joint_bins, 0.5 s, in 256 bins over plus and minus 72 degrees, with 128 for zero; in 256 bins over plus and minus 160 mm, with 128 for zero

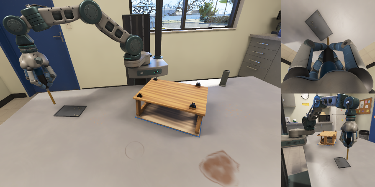R joints 27 41 43 61 1 76 24, 389 -533 184, 0 0 -100, -4 -100 0, 17, tips 0 -18 155, 19 0 155, 0 18 155, -19 0 155. Torso joints 567. Base. Camera 1024 -125 448, -86 10 -51, 14 99 -4

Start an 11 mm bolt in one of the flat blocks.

110 143 95 158 129 131 111 4 128 128 128 128 128 128 128 128 128 128 128 128 128 128 128 128
